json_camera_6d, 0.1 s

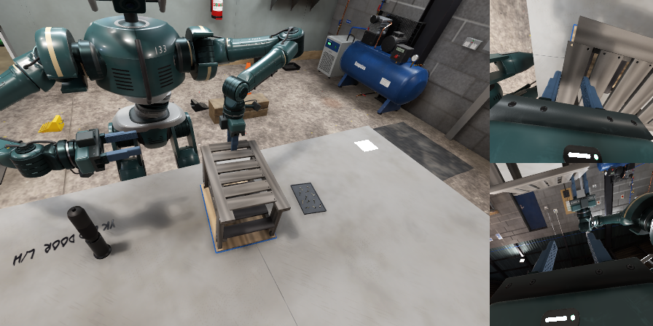R -284 -52 596, 90 -22 37, -42 -65 63, 58. L -45 -68 830, -8 72 69, 31 67 -67, 38. Base. Camera 735, 10 -72 -69
{"right": {"position": [-0.284, -0.052, 0.596], "rotation": [-0.098, 0.723, 0.683, -0.419, -0.653, 0.631], "gripper": 0.058}, "left": {"position": [-0.045, -0.068, 0.830], "rotation": [0.948, -0.154, 0.279, 0.307, 0.675, -0.671], "gripper": 0.038}, "base": [0.000, 0.000, 0.000]}

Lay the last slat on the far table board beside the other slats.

{"right": {"position": [-0.284, -0.052, 0.596], "rotation": [-0.098, 0.724, 0.683, -0.420, -0.652, 0.631], "gripper": 0.058}, "left": {"position": [-0.045, -0.068, 0.831], "rotation": [0.947, -0.148, 0.285, 0.307, 0.674, -0.672], "gripper": 0.053}, "base": [0.000, 0.000, 0.000]}
